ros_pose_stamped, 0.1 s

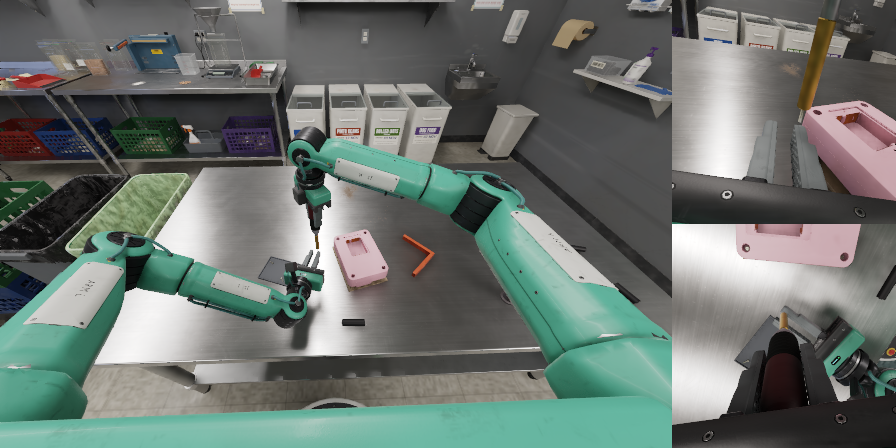R 595 44 262, 0 0 -100, -87 -50 0, 30. L 591 54 100, 95 -26 -15, -26 -97 0, 14. Base. Camera 137 0 707, 70 -2 -72, -3 -100 0
right_pose: {position: {x: 0.5950, y: 0.0435, z: 0.2622}, orientation: {x: -0.866, y: 0.499, z: 0.000, w: 0.000}}
right_gripper: {position: 0.0297}
left_pose: {position: {x: 0.5910, y: 0.0542, z: 0.0998}, orientation: {x: 0.753, y: -0.098, z: 0.644, w: 0.087}}
left_gripper: {position: 0.0137}
base: {forward: 0.0000, left: 0.0000, turn_left: 0.000}

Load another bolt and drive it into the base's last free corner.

right_pose: {position: {x: 0.5878, y: 0.0037, z: 0.2681}, orientation: {x: -0.866, y: 0.500, z: 0.001, w: 0.000}}
right_gripper: {position: 0.0096}
left_pose: {position: {x: 0.5909, y: 0.0538, z: 0.0998}, orientation: {x: 0.754, y: -0.099, z: 0.644, w: 0.086}}
base: {forward: 0.0000, left: 0.0002, turn_left: 0.000}
